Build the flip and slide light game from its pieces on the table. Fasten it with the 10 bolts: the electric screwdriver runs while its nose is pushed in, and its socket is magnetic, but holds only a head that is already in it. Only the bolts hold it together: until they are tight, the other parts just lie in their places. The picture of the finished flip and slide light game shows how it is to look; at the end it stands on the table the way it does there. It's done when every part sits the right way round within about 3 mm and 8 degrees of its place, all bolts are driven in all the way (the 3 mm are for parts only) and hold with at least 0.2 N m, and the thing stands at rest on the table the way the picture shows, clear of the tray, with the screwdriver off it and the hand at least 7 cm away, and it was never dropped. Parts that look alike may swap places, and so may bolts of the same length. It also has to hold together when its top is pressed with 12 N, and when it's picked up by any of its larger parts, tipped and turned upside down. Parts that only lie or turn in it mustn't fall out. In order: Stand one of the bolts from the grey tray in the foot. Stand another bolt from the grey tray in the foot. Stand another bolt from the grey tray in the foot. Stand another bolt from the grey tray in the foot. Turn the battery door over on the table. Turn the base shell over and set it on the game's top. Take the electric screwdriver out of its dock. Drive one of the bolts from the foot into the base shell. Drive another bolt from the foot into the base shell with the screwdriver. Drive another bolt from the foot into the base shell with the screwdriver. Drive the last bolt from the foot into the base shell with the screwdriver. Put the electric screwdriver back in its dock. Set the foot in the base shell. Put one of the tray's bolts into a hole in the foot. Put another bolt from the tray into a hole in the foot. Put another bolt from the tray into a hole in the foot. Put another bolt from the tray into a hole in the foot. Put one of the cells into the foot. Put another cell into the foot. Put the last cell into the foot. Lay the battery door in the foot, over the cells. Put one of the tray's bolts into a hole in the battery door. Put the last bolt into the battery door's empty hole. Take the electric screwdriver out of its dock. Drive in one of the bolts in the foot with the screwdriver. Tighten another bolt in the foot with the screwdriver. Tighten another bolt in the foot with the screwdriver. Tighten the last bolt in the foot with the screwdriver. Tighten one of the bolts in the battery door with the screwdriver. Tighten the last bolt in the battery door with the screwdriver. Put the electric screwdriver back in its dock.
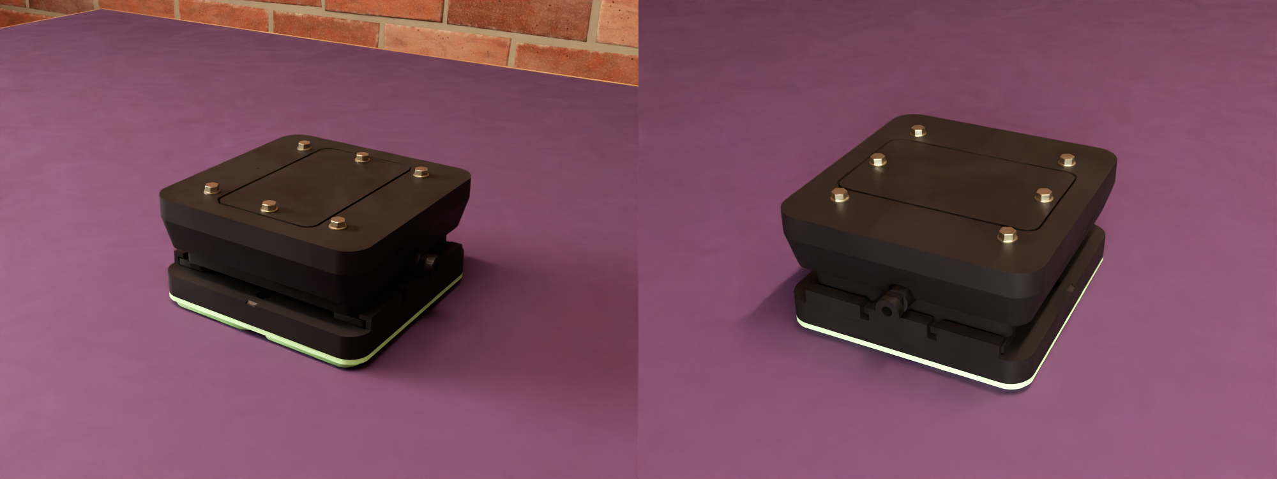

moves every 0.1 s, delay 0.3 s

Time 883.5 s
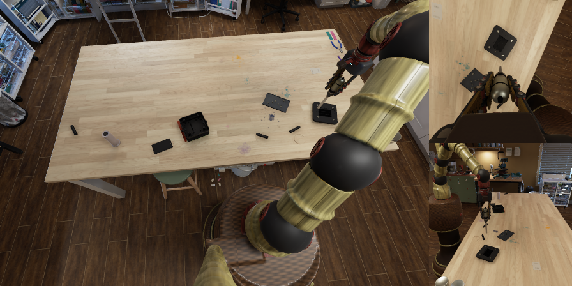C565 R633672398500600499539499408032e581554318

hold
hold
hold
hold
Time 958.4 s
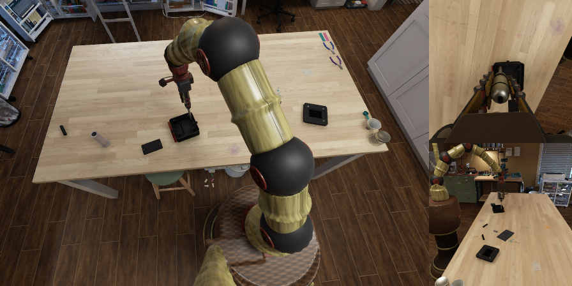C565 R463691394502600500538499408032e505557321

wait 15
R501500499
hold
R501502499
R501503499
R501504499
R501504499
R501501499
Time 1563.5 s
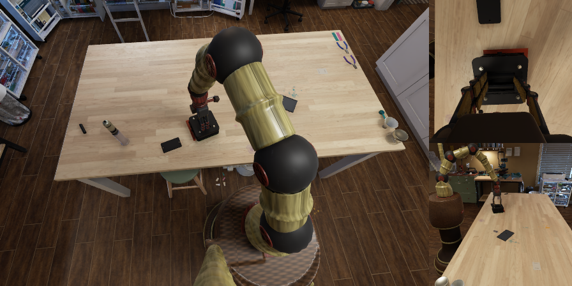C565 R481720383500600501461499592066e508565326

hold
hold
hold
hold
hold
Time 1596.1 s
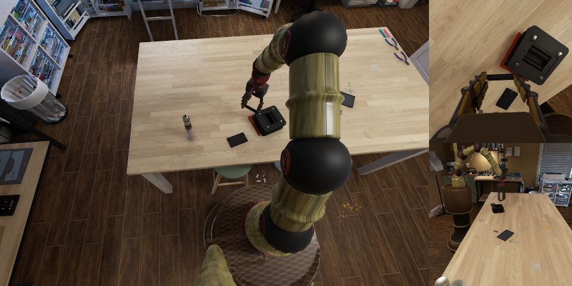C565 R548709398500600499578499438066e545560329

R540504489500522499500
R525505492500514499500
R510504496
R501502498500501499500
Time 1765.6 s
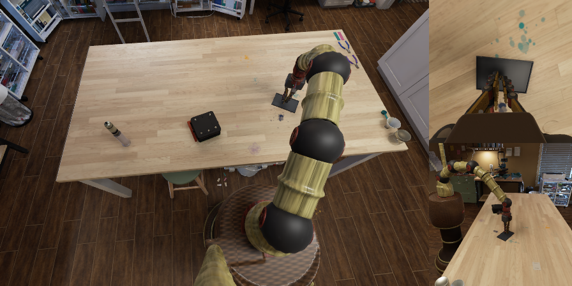C565 R603729428501600500595499469008e575596348

R453473488499509500500
R449482486499509501500
R447487485500510501500
R446492484499511501500
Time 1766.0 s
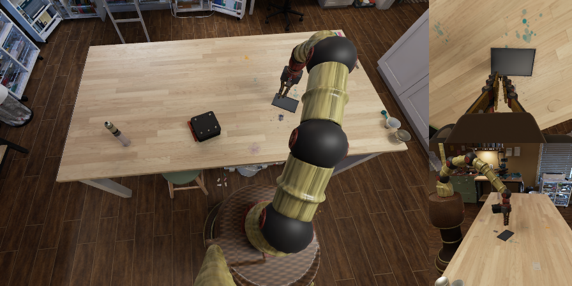C565 R588715425501600500592499460008e567581344

R445495484499511501500
R446497485500510501500
R446499484500510500500
R447498484500510500500
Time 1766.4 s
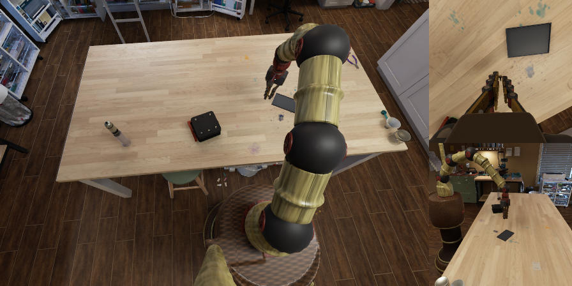C565 R569712420501600499586499448008e559574341

R448498483500510501500
R448498483500510501500
R447497484500511501500
R447498485499511501500
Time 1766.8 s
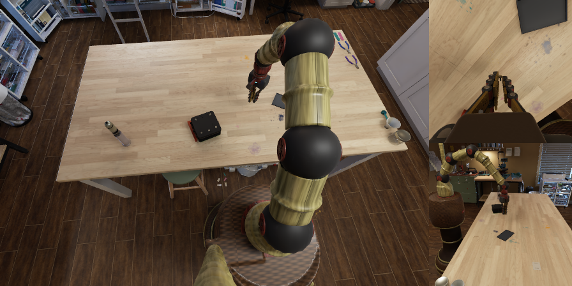C565 R548712414502600499577498437008e547570339

R448498486499510501500
R448498486500510501500
R449498485500510501500
R449498484500510501500
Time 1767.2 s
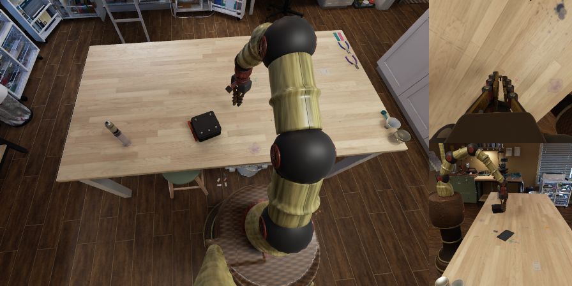C565 R523712408501600499565498424008e533566335

R448498485500511501500
R448499485500511501500
R449501485500510501500
R453503486500509501500
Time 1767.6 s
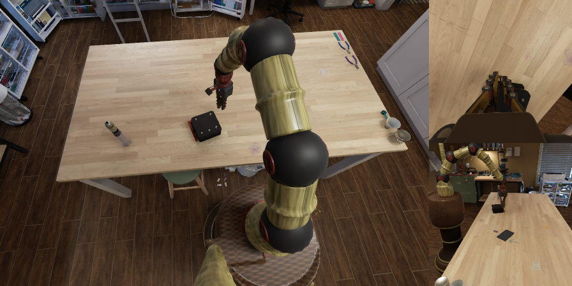C565 R502712402501600499553499416008e521565332

R459504488500508501500
R473505492500506501500
R489504496
R499503499
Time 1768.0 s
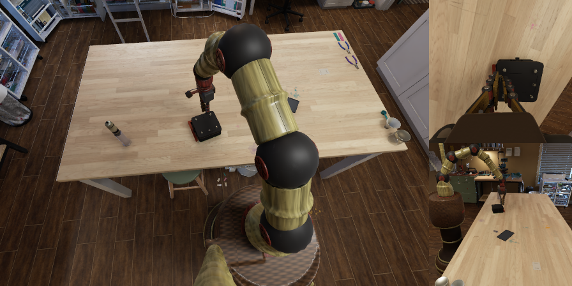C565 R482713397501600499542499409008e511567330

R501502500
R501501500
R500501500
hold
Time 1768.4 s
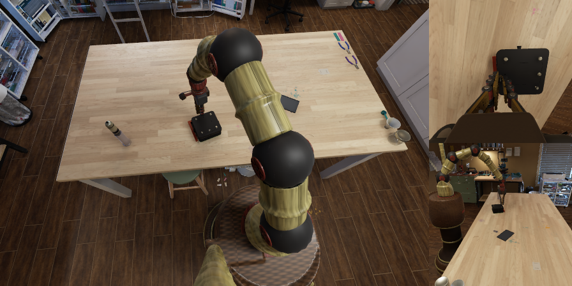C565 R479716396500600499539499408008e509569330

hold
hold
hold
hold
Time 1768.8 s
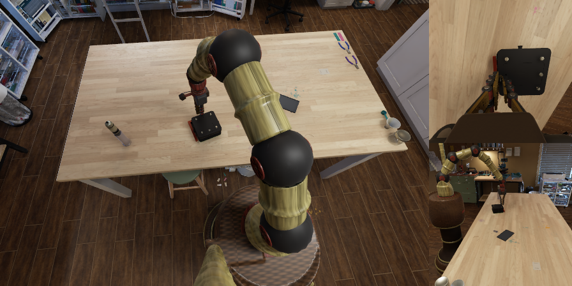C565 R479716396500600499539499408008e509569330

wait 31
R501500500
R501501500
R501502501
R501502501
R502502500
R501502500
R501502499
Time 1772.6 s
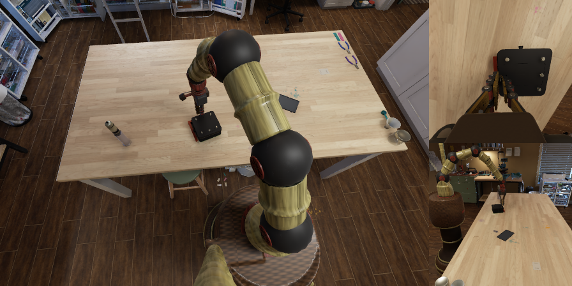C565 R479717397500600499540499408008e509570331

hold
R501500499
R501500499
hold
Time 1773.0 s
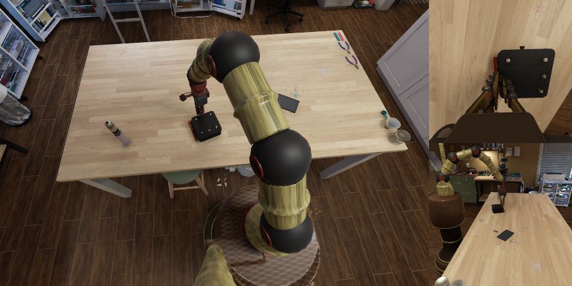C565 R479719397500600499540499408008e508571332

R501498499
hold
hold
hold
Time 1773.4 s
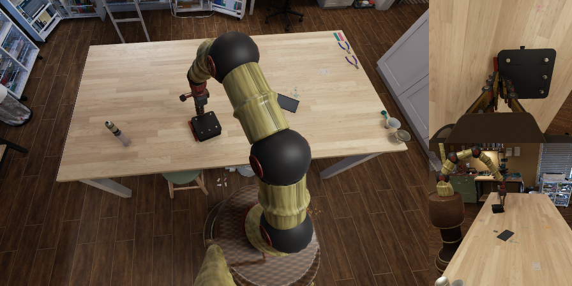C565 R479719397500600499540499408008e508572332

hold
hold
hold
hold
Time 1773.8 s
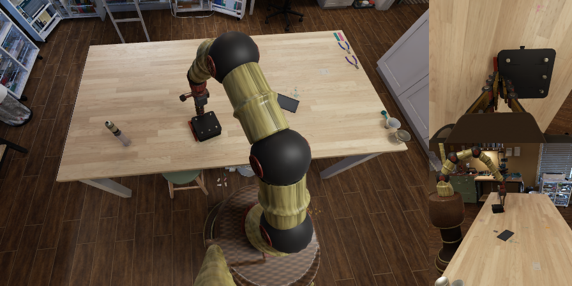C565 R479719397500600499540499408008e508572332

R501498499500500500514
R501498499500500500505
hold
hold
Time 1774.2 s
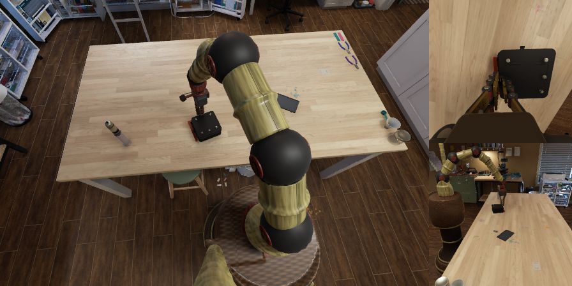C565 R479719397500600499540499408008e508572332

hold
hold
hold
hold
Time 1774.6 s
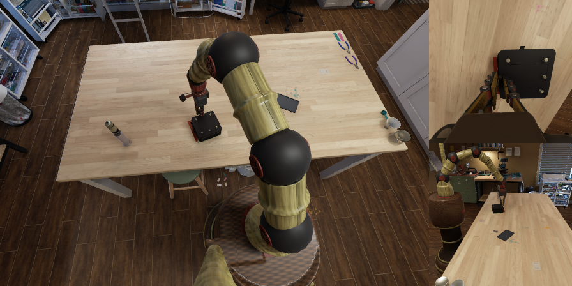C565 R479719397500600499540499408014e508572332

hold
hold
hold
hold
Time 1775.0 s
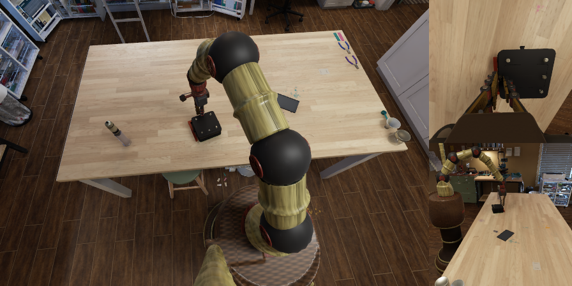C565 R479719397500600499540499408013e508572332

hold
hold
hold
hold
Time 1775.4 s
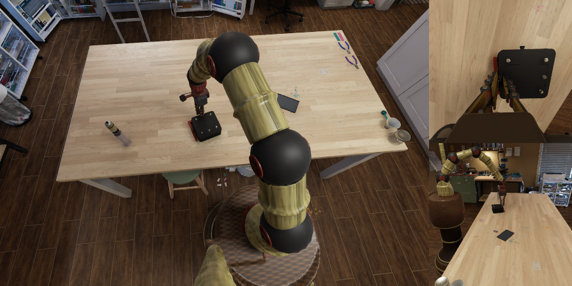C565 R479719397500600499540499408013e508572332

hold
hold
hold
hold
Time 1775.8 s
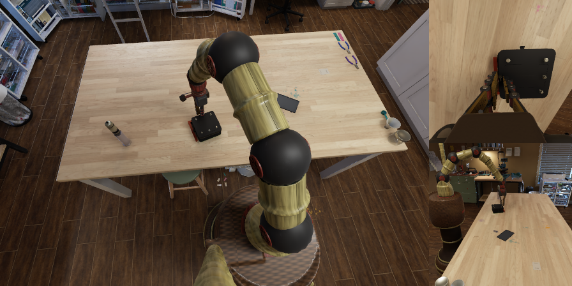C565 R479719397500600499540499408013e508572332

hold
hold
hold
hold
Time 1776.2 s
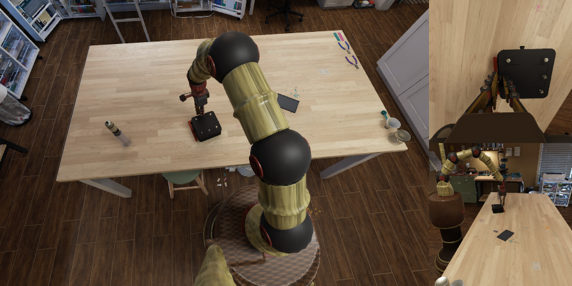C565 R479719397501600499539499408013e508572332

hold
hold
hold
hold
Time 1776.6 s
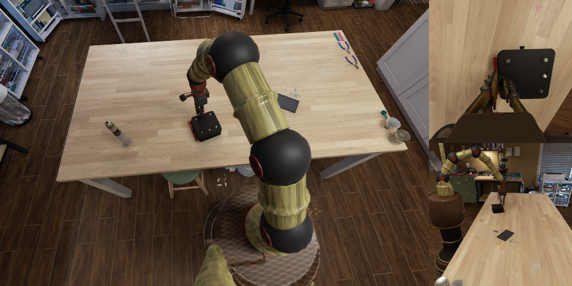C565 R479719397500600499540499408013e508571332

hold
hold
R501497499500500501500
R502493499499500502500
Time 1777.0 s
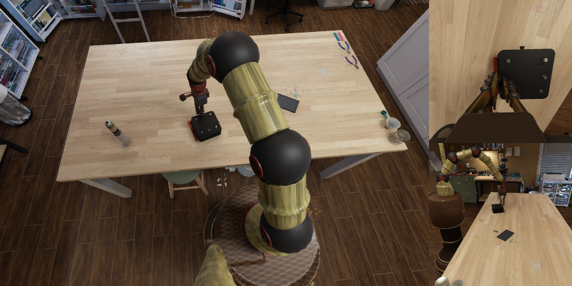C565 R479719397500600499540499408013e508571332

R503492499497500507500
R504491500495500513500
R506493500493501518500
R507495502491501521500
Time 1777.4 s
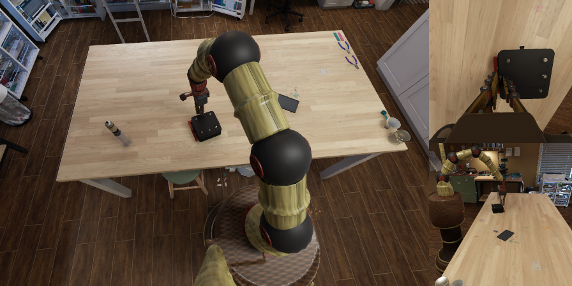C565 R479718397499600498540498408013e511570332

R506498502490501523500
R505499502490500524500
R505500501491500524500
R506499501491501524500
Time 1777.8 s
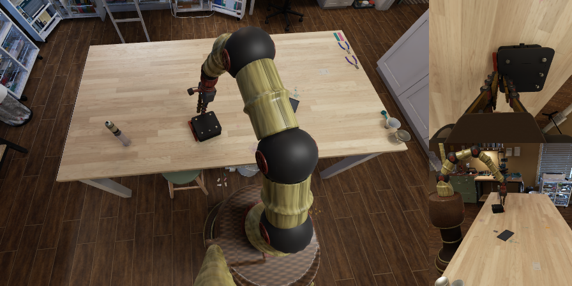C565 R481716398474596487539499408013e521573337

R506499501491501523500
R506499502491501523500
R505500502491501524500
R505501501491501524500
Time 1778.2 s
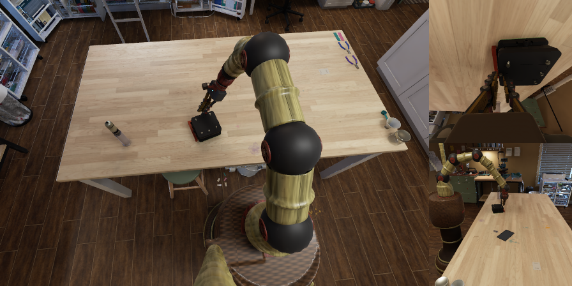C565 R482716398448582477539499408013e530581343

R505501500492501521500
R504500499493501518500
R503499499495500513500
R502499499497500508500
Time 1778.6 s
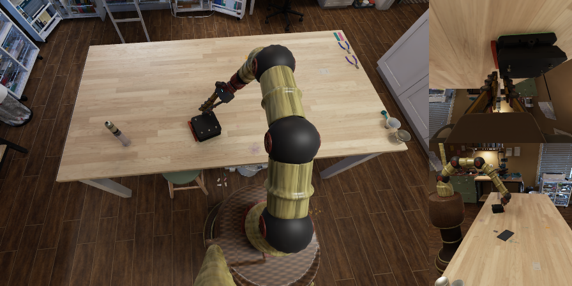C565 R484717399423556468538500408013e541600352

R501499500498500505500
hold
R501500499499500503500
hold
